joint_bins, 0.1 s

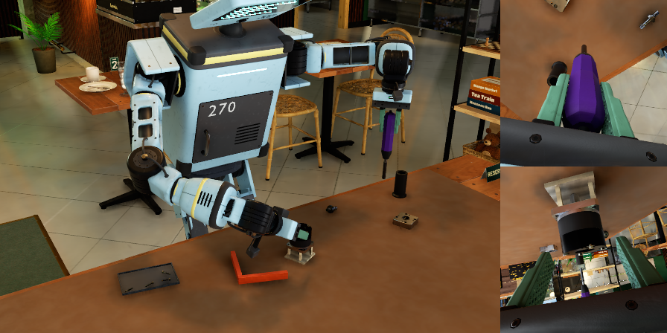R joints 77 27 -72 67 119 -73 90, 497 -61 103, -33 74 -58, -92 -40 0, 71. L joints 107 76 -80 121 94 -98 -4, 384 380 276, -2 1 -100, -75 -66 0, 32. Torso joints 464. Camera 1559 -826 870, -78 47 -40, 52 86 -1

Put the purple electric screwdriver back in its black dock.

133 131 126 142 127 133 141 156 126 139 129 126 126 129 98 61 128
